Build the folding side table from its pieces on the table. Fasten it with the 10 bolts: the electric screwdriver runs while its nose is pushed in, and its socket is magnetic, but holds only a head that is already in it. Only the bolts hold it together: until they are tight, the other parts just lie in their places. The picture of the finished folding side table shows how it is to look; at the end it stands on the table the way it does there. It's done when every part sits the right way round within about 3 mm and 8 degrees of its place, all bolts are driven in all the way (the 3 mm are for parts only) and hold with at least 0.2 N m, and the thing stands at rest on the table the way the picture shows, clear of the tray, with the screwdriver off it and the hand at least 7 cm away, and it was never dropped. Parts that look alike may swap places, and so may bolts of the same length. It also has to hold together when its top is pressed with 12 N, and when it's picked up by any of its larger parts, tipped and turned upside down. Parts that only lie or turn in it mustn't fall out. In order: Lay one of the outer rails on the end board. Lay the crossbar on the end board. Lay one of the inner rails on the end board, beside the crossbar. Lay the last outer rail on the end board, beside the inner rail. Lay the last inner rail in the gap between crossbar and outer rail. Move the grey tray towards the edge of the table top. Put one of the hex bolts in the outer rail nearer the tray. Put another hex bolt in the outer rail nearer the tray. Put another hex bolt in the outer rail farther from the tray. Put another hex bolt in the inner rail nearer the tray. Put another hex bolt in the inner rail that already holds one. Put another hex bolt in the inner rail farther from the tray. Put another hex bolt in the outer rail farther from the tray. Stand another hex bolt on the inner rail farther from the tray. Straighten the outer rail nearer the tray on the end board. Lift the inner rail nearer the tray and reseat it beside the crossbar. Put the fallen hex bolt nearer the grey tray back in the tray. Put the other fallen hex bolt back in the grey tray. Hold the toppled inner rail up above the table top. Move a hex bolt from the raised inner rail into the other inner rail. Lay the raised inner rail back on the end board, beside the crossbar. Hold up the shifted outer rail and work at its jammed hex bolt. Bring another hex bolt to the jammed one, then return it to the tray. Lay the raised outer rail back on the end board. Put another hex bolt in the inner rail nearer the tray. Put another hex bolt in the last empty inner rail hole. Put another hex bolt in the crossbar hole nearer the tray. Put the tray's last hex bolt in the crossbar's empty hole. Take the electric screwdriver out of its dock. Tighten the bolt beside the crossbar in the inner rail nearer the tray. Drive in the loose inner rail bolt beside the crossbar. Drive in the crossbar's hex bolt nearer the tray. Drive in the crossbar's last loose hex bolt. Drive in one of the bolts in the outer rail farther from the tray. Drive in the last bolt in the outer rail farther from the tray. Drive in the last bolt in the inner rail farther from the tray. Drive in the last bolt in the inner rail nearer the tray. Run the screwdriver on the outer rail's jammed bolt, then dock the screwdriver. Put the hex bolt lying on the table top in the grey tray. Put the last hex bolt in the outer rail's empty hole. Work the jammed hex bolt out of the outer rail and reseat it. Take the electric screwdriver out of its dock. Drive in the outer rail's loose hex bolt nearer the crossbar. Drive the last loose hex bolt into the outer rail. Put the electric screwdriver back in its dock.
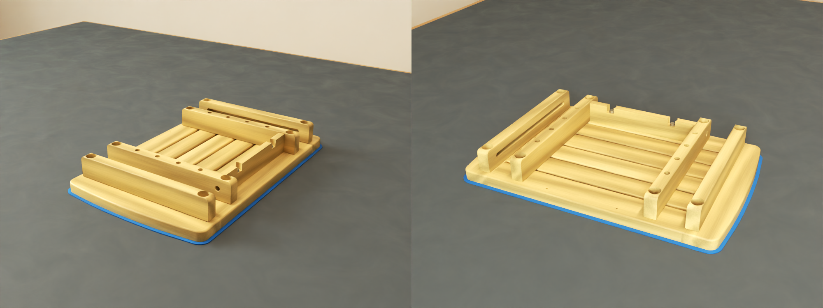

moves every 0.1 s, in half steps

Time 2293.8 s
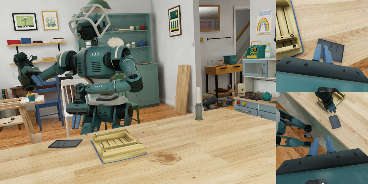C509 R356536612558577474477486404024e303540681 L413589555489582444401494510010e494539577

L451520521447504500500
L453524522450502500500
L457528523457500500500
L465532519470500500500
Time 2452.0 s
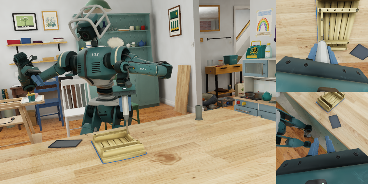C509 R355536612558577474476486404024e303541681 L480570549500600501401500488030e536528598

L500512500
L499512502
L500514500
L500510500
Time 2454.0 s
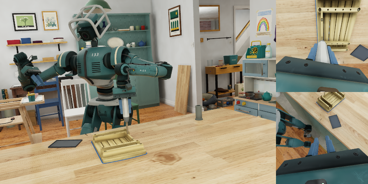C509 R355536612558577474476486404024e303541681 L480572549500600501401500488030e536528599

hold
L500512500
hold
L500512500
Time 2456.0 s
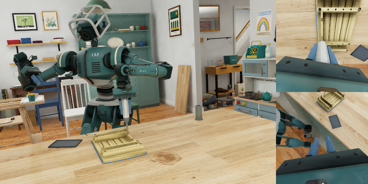C509 R355536612558577474476486404024e303541681 L480573550499600501401500488030e536529599

L499512502
hold
L500512500
hold
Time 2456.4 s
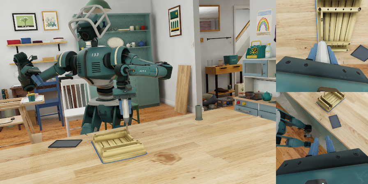C509 R355536612558577474476486404024e303541681 L480573550500600501401500488030e536529599

hold
L500514500
hold
L500512500
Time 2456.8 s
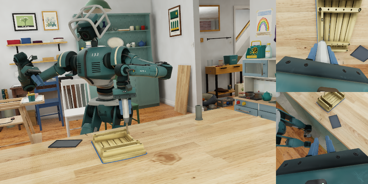C509 R355536612558577474476486404024e303541681 L480573550500600501401500487030e536529599

hold
hold
hold
L500514500
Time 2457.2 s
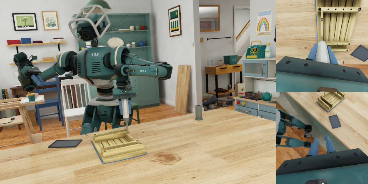C509 R355536612558577474476486404024e303541681 L480573549500600501401500488030e536529599

hold
hold
L500512500
hold
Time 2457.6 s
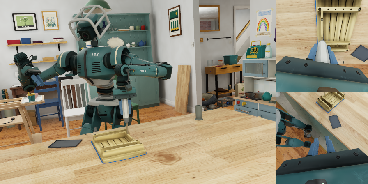C509 R355536612558577474476486404024e303541681 L480573549500600501401500488030e536529599

hold
hold
hold
Le498516506
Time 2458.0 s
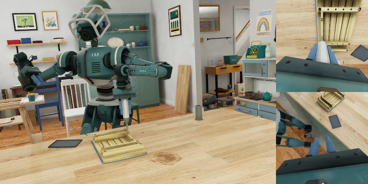C509 R355536612558577474476486404024e303541681 L480573549500600501401500488030e536529599

hold
hold
hold
hold
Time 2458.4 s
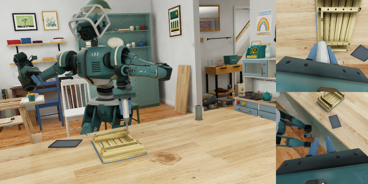C509 R355536612558577474476486404024e303540682 L480573550500600501401500488030e536530599

L500508500
L500500503
L500492503
L502488501
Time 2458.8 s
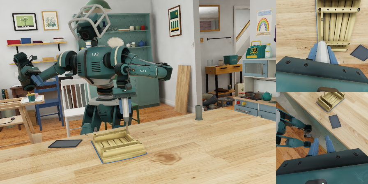C509 R355536612558577474476486404024e303540682 L480572550499600501401500488030e536530599

L500482500
L500474500
L501472496
L505474486
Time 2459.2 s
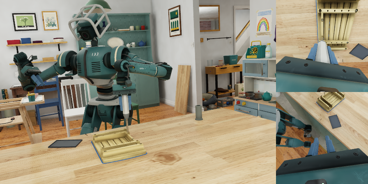C509 R355536612558577474476486404024e303540682 L481567549500600501401500488030e535529598

L513476467
L521480446
L525488431498500499500
L526500429
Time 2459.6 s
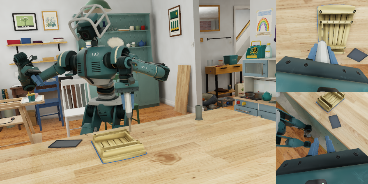C509 R355536612558577474476486404024e303540682 L485564537500600501401500488030e531530594

L520508445
L514512465
L508510483
L502504494
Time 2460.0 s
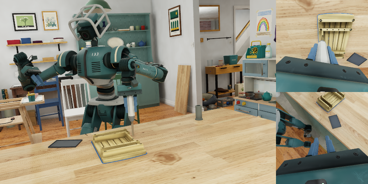C509 R355536612558577474476486404024e303540682 L488567530500600501401500488030e528531591

hold
hold
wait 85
L498502499
L496508499
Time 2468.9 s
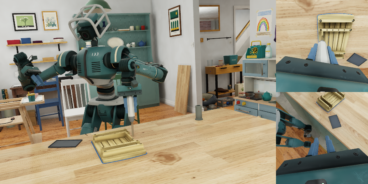C509 R355536612558577474476486404024e303540682 L488567530500600501401500488030e528531591

L496512499
L497512500
L500512500
L500512500
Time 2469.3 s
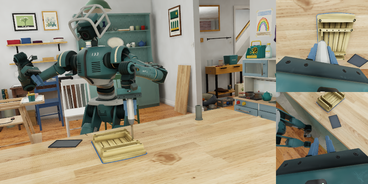C509 R355536612558577474476486404024e303540682 L487570530500600501401500488030e527532591

L500510500
L500514500
hold
L500510500
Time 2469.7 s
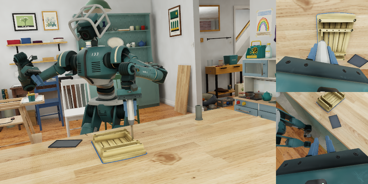C509 R355536612558577474476486404024e303540682 L487571530500600501401500488030e527533591

L500510500
L500512500
L500512500
L500512500
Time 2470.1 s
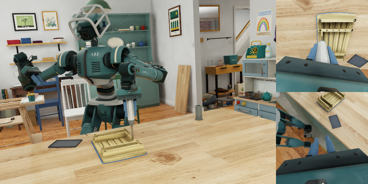C509 R355536612558577474476486404024e303540682 L487571530500600501401500488030e527533591

hold
L500512500
L500514500
hold
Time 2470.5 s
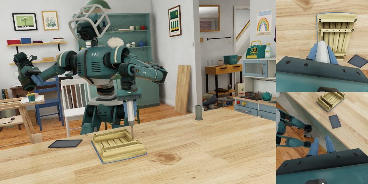C509 R355536612558577474476486404024e303540682 L487572530500600501401500488030e527533591

hold
L500512500
hold
L500512500
